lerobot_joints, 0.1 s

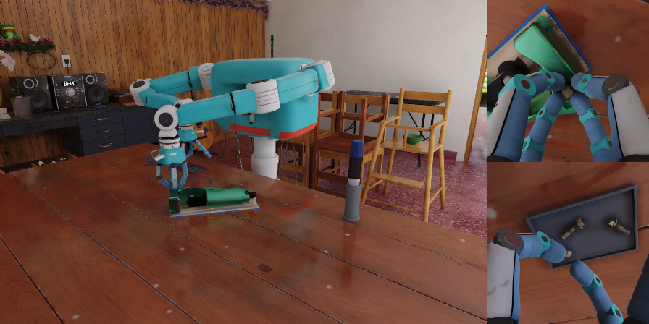R joints 61 60 -80 141 -115 83 -110, 270 -210 807, 0 0 -100, 91 41 0, 11, tips 0 -12 111, 96 0 109, 0 12 111, -95 0 110. L joints 86 16 -80 47 -90 80 15, 572 57 837, 0 -1 -100, 84 -54 0, 14, tips 0 14 123, 13 0 123, 0 -13 123, -13 0 123. Torso joints 406. Base. Camera 1192 843 1216, -74 -60 -30, -63 78 -2
{"right_j1.pos": 60.8, "right_j2.pos": 59.6, "right_j3.pos": -79.5, "right_j4.pos": 140.6, "right_j5.pos": -115.0, "right_j6.pos": 83.3, "right_j7.pos": -109.8, "right_grip.pos": 9, "right_thumb_x.pos": 0.0, "right_thumb_y.pos": -12.3, "right_thumb_z.pos": 111.0, "right_index_x.pos": 96.0, "right_index_y.pos": 0.0, "right_index_z.pos": 108.6, "right_middle_x.pos": 0.0, "right_middle_y.pos": 12.5, "right_middle_z.pos": 111.2, "right_ring_x.pos": -95.2, "right_ring_y.pos": 0.0, "right_ring_z.pos": 109.5, "left_j1.pos": 85.6, "left_j2.pos": 16.0, "left_j3.pos": -80.1, "left_j4.pos": 47.4, "left_j5.pos": -89.8, "left_j6.pos": 79.9, "left_j7.pos": 15.3, "left_grip.pos": 11, "left_thumb_x.pos": 0.0, "left_thumb_y.pos": 13.8, "left_thumb_z.pos": 123.2, "left_index_x.pos": 13.2, "left_index_y.pos": 0.0, "left_index_z.pos": 122.9, "left_middle_x.pos": 0.0, "left_middle_y.pos": -13.2, "left_middle_z.pos": 122.9, "left_ring_x.pos": -13.4, "left_ring_y.pos": 0.0, "left_ring_z.pos": 123.2, "t1.pos": 406.1, "forward.pos": 0.0, "left.pos": 0.0, "turn_left.pos": 0.0}

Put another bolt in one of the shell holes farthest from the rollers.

{"right_j1.pos": 60.8, "right_j2.pos": 59.6, "right_j3.pos": -79.5, "right_j4.pos": 140.6, "right_j5.pos": -115.0, "right_j6.pos": 83.3, "right_j7.pos": -109.8, "right_grip.pos": 9, "right_thumb_x.pos": 0.0, "right_thumb_y.pos": -11.8, "right_thumb_z.pos": 110.5, "right_index_x.pos": 95.3, "right_index_y.pos": 0.0, "right_index_z.pos": 109.4, "right_middle_x.pos": 0.0, "right_middle_y.pos": 12.3, "right_middle_z.pos": 110.8, "right_ring_x.pos": -97.0, "right_ring_y.pos": 0.0, "right_ring_z.pos": 108.6, "left_j1.pos": 85.3, "left_j2.pos": 17.7, "left_j3.pos": -80.3, "left_j4.pos": 51.0, "left_j5.pos": -90.1, "left_j6.pos": 79.8, "left_j7.pos": 17.2, "left_grip.pos": 11, "left_thumb_x.pos": 0.0, "left_thumb_y.pos": 13.9, "left_thumb_z.pos": 123.5, "left_index_x.pos": 13.5, "left_index_y.pos": 0.0, "left_index_z.pos": 123.0, "left_middle_x.pos": 0.0, "left_middle_y.pos": -13.6, "left_middle_z.pos": 123.0, "left_ring_x.pos": -13.3, "left_ring_y.pos": 0.0, "left_ring_z.pos": 123.1, "t1.pos": 406.1, "forward.pos": 0.0, "left.pos": 0.0, "turn_left.pos": 0.0}
